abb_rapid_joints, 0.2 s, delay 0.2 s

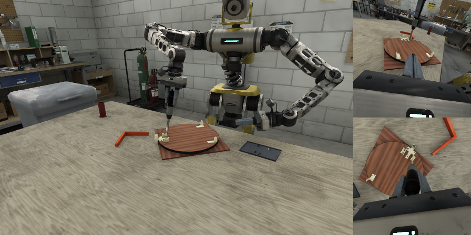R joints 104 32 -116 96 -91 73 -117, 488 -161 190, 14 -12 -98, -1 -99 12, 31. L joints 15 56 -52 95 -22 39 -119, 391 131 99, 31 -94 -15, -95 -31 0, 2. Torso joints 441. Base. Camera 1280 328 481, -80 -47 -37, -49 87 -4
T_ROB_R: MoveAbsJ [103.7,31.8,-115.8,96.4,-90.6,72.9,-116.5], vmax, fine, tool0;
T_ROB_R: g_MoveTo 30.7;
T_ROB_L: MoveAbsJ [14.5,55.7,-51.6,95.3,-22.0,39.1,-119.3], vmax, fine, tool0;
T_ROB_L: g_MoveTo 1.6;
Set_torso [440.6];
Set_base [0.0,0.0,0.0];

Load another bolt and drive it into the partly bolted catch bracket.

T_ROB_R: MoveAbsJ [100.3,33.3,-112.1,83.7,-80.2,75.0,-132.6], vmax, fine, tool0;
T_ROB_R: g_MoveTo 20.7;
T_ROB_L: g_MoveTo 0.0;
